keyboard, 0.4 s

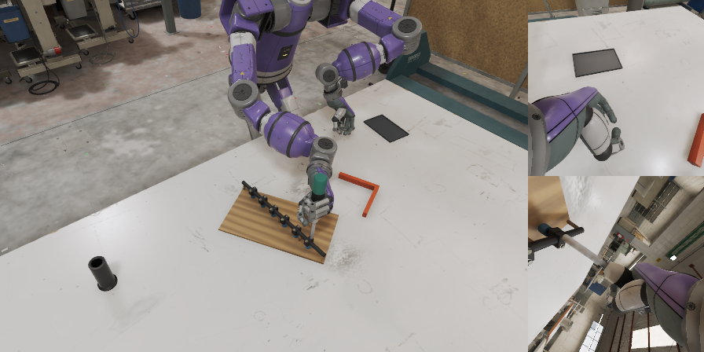R 80 665 555, -77 3 -64, 64 3 -77, 0, tips 35 64 103, 20 38 68, 6 37 67, -10 35 60. L 281 795 1038, -13 76 -63, -79 -47 -40, 4, tips 17 -33 107, 18 -60 108, 6 -43 74, -10 -40 66. Base. Camera 1596, 0 69 72, 100 -1 0

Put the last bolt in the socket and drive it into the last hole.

L> x1
